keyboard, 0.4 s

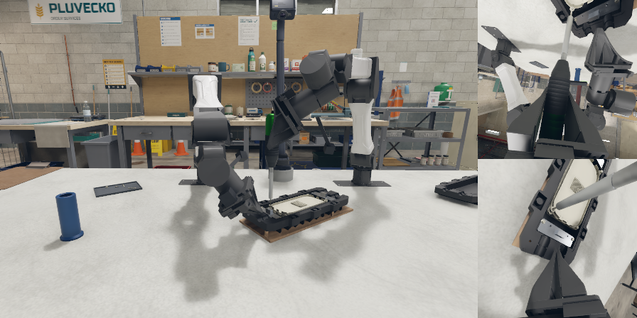R 48 258 585, 59 80 5, 79 -57 -22, 1. L 85 110 650, -82 55 15, -18 0 -98, 35. Camera 312, 0 22 98, 100 0 0

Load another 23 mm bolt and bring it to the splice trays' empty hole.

L> d1 r7 w1 k1 j1 x10
